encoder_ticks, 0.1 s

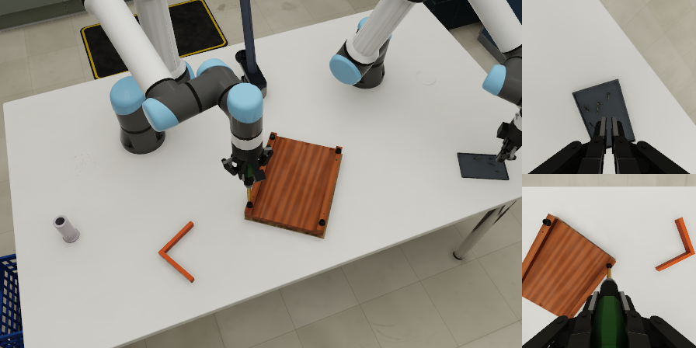R joints 14 -3 110 106 90 14, 466 -181 229, -2 0 -100, 0 -100 0, 28. L joints -33 19 108 127 90 -164, 596 601 87, 0 -1 -100, 75 -67 0, 6. Camera 1102 -386 1228, -52 19 -83, 35 94 0
2203,2018,3298,3258,3066,2202,28,1678,2264,3280,3491,3070,179,6

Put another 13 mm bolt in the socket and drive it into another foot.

2203,2018,3297,3256,3066,2202,0,1676,2283,3282,3517,3074,161,8
